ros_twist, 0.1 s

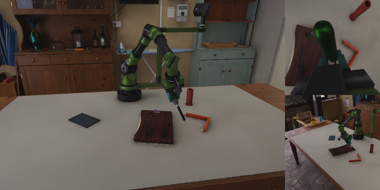R 385 196 144, -37 20 -91, -13 95 27, 32. Camera 1257 -93 507, -92 14 -36, 15 99 0

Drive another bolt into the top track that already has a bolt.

twist: {linear: {x: 0.034, y: -0.078, z: 0.039}, angular: {x: -0.20, y: 0.42, z: -0.59}}
gripper: {position: 0.022}
